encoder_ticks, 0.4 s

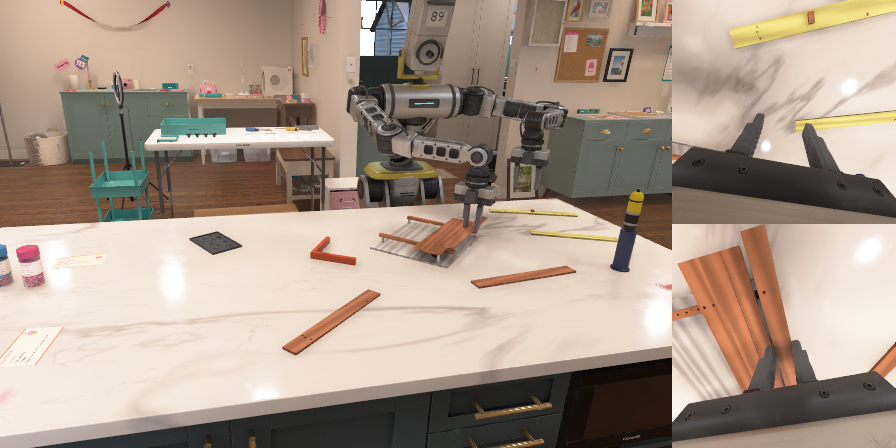R joints 73 1 -76 48 -112 89 -88, 551 -16 74, 0 0 -100, 73 68 0, 23. L joints 74 61 -76 114 -97 93 7, 400 259 143, 0 0 -100, 71 71 0, 54. Torso joints 386. Base. Camera 1767 -745 559, -91 23 -34, 24 97 2
2876,2056,1188,2592,772,3058,1048,23,2890,2744,1181,3346,941,3104,2128,54,386,0,0,2048

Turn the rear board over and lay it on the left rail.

2854,2070,1178,2608,764,3039,1054,13,2890,2744,1181,3346,941,3104,2127,54,386,0,0,2048
